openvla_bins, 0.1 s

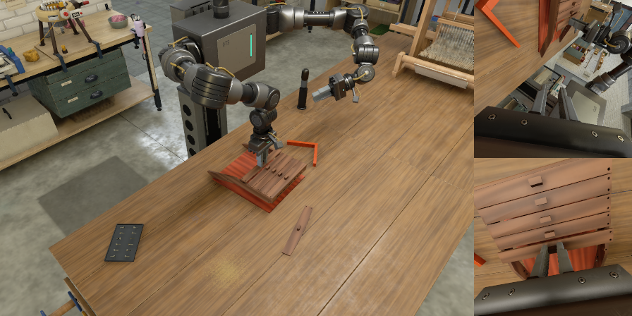R 95 13 1356, 3 75 66, -64 52 -56, 17. L 322 -249 1469, -90 41 11, -32 -47 -83, 22. Base. Camera 1008, -3 -75 -66

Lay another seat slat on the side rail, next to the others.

128 129 129 128 128 128 0 128 128 128 128 128 128 51 128 128 128
